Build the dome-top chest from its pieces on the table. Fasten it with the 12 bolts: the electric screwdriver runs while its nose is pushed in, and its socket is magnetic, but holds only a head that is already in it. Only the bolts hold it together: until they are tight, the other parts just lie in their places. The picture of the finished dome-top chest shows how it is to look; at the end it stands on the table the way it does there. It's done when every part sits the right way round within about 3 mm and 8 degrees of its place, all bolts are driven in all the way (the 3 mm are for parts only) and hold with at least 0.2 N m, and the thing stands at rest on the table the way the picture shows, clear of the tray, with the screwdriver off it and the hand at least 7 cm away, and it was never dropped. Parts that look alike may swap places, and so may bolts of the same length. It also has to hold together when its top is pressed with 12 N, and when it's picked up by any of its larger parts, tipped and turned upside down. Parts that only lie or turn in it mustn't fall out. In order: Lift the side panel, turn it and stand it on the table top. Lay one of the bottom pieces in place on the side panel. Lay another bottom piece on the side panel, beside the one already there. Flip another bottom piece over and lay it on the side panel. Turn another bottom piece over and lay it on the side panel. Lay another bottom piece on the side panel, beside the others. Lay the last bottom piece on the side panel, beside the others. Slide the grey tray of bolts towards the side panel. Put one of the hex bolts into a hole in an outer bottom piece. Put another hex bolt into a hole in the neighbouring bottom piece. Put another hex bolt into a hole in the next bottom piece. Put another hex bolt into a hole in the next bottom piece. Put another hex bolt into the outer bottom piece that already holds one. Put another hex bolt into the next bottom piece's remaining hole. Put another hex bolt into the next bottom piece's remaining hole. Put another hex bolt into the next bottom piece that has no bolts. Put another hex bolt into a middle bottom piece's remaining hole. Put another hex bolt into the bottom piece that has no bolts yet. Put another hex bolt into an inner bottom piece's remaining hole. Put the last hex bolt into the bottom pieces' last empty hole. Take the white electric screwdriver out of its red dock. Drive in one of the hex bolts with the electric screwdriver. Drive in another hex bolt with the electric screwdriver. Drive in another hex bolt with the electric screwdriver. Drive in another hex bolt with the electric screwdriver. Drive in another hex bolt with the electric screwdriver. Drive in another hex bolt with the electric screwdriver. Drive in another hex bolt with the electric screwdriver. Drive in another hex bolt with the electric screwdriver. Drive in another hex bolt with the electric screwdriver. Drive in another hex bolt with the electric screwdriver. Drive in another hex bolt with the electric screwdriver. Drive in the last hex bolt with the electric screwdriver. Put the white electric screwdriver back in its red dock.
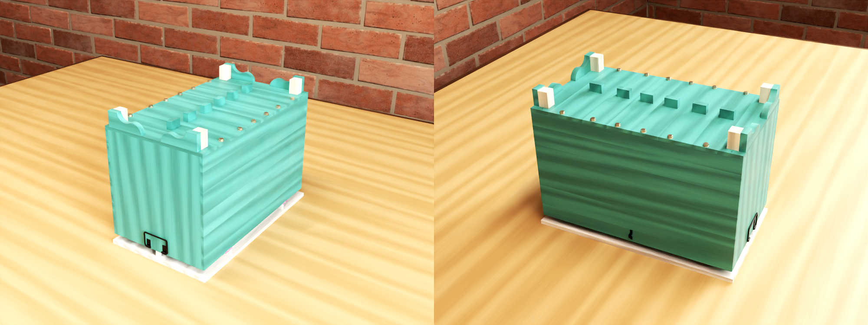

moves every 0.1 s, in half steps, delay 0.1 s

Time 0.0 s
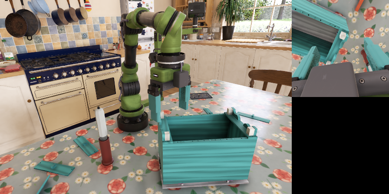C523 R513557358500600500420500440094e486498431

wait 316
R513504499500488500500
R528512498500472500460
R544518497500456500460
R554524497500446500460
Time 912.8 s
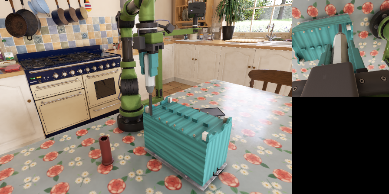C523 R500539395501600499433501574032e476493469

hold
R500508500
hold
R501510498
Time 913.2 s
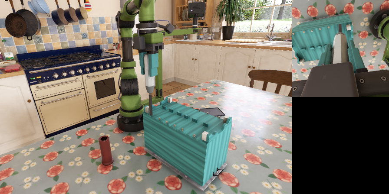C523 R500539395501600499433501574032e476493469

hold
hold
hold
hold
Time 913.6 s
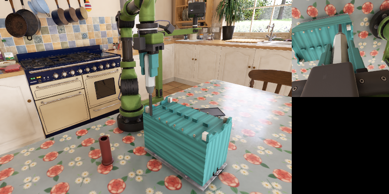C523 R500539395500600500433500574032e476493469

hold
R500508500
hold
hold
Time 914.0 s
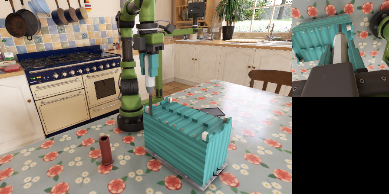C523 R500539395500600500433501574032e476493469

R500508500
hold
hold
hold
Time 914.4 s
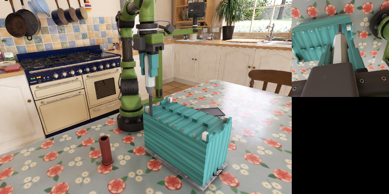C523 R500540395500600499433501574032e476493469

hold
hold
hold
hold
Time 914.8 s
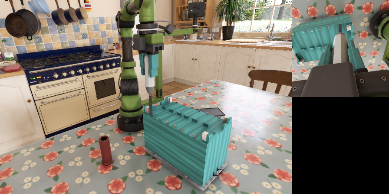C523 R500540395500600499433501574032e476493469

hold
hold
hold
hold
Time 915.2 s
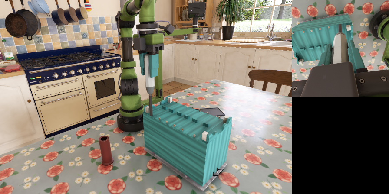C523 R500540395500600499432501574032e476493469

hold
hold
hold
hold
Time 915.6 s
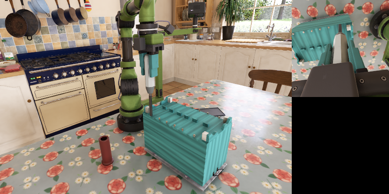C523 R500540395500600499433501574032e476493469

hold
hold
hold
hold
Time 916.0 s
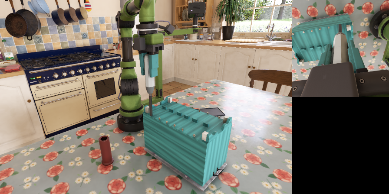C523 R500540395500600499433501574032e476493469

hold
hold
hold
hold
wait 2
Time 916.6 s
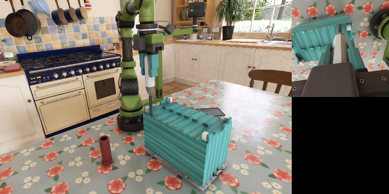C523 R500540395500600499433501574032e476493469

hold
hold
hold
hold
hold
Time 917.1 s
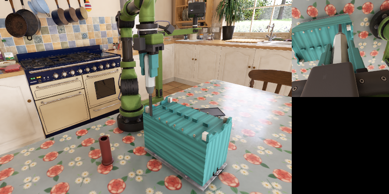C523 R500540395500600499433501574032e476493469

hold
hold
hold
hold
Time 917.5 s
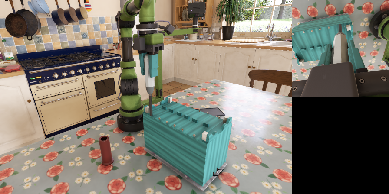C523 R500540395500600499433501574032e476493469

hold
hold
hold
hold
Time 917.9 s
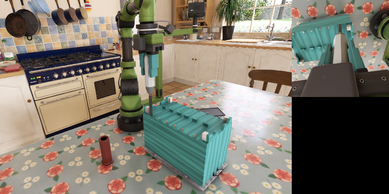C523 R500540395500600499433501574032e476493469

hold
hold
hold
hold
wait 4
